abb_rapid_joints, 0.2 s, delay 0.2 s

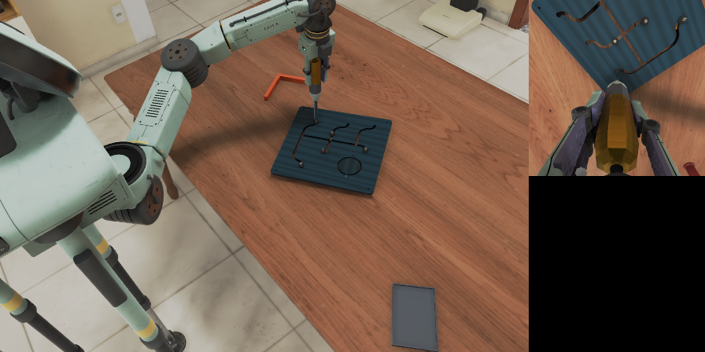R joints -42 105 85 65 -96 -103 70, 842 121 201, 0 10 -99, -100 5 0, 33. Torso joints 617. Base. Camera 178 -699 1014, 31 57 -76, 80 -58 -11
MoveAbsJ [-42.4,104.8,84.7,64.8,-95.8,-103.1,70.1], vmax, fine, tool0;
g_MoveTo 33.0;
Set_torso [617.4];
Set_base [0.0,0.0,0.0];

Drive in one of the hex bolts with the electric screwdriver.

MoveAbsJ [-42.5,104.5,84.7,65.0,-95.7,-103.0,70.0], vmax, fine, tool0;
g_MoveTo 0.0;
